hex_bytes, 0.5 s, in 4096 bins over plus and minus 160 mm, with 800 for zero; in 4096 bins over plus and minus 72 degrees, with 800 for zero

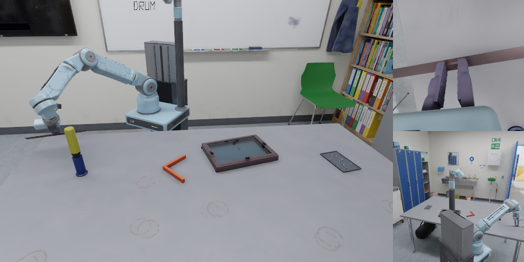R -687 560 1027, -13 91 40, 95 0 30, 16. Base. Camera 1414, 0 48 88, 100 0 0

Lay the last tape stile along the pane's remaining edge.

800800800800800800FFF71C970800
